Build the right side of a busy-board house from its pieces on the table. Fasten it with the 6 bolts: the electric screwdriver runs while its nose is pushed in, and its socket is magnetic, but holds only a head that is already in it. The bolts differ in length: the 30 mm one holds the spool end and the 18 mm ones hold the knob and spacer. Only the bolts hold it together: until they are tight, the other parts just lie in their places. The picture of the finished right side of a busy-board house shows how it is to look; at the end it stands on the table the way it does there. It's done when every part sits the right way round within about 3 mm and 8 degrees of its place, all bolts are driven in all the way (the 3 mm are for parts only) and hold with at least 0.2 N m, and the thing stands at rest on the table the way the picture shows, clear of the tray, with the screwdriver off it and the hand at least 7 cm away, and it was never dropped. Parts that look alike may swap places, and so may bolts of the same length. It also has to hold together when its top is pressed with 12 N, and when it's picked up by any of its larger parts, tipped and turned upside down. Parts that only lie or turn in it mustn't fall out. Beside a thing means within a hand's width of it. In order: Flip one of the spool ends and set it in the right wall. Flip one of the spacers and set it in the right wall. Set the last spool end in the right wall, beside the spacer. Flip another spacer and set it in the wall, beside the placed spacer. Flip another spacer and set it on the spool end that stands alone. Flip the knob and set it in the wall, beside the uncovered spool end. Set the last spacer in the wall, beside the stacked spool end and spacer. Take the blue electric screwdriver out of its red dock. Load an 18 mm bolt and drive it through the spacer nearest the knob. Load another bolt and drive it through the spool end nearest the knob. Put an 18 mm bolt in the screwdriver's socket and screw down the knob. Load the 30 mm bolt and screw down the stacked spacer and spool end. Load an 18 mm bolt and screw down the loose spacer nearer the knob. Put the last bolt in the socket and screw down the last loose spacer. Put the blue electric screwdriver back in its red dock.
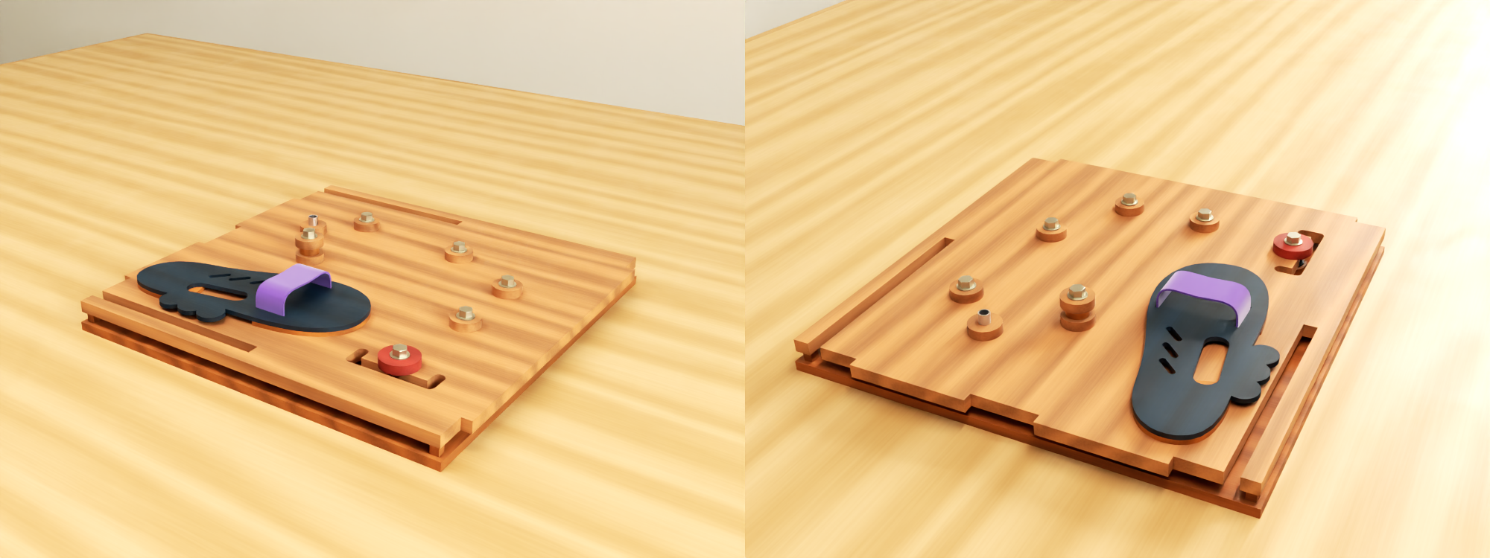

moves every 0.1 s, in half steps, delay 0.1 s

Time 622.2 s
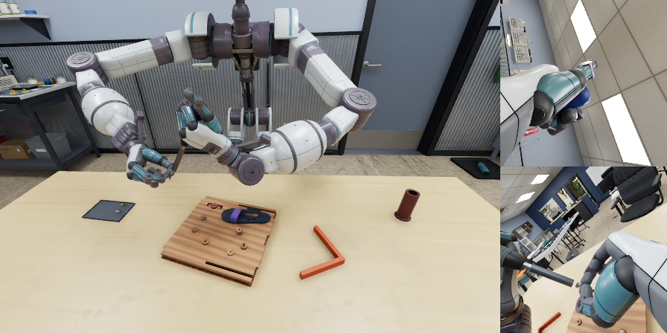C532 R443583374592531476476497403000t524549633i532566635m509555579e331529493 L457531382453427550549526584000t586383598i531458588m507458572e586561438

R504494502i499486490
R504498500t504514493i497487491m500501499
R502496498i501485489
hold
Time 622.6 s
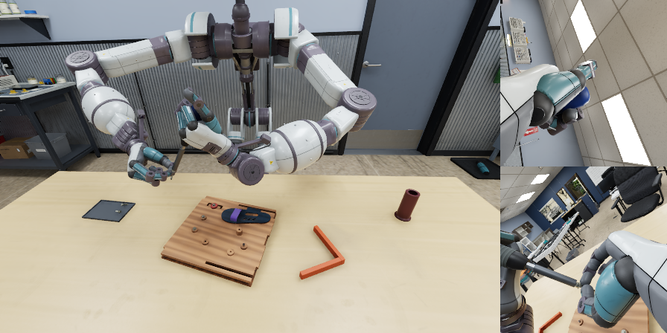C532 R444582374592531476476497403000t522549633i528567636m509556579e331528492 L457531382453427550549526584000t586383598i531458588m507458572e586561438

hold
hold
hold
hold
